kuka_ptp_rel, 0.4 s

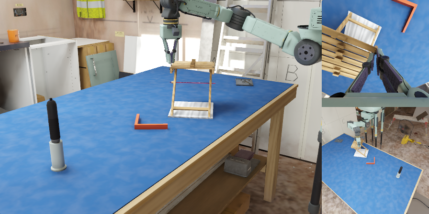R joints 9 108 -81 73 -76 103 -73, 736 288 240, 2 -2 -100, 64 77 0, 5. Torso joints 621. Base. Camera -122 1554 529, 56 -77 -32, -81 -58 -1

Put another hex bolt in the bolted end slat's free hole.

PTP_REL {A1 0.28, A2 -0.42, A3 -0.20, A4 0.80, A5 -0.19, A6 -0.48, A7 0.38}
GRIP(0.2)
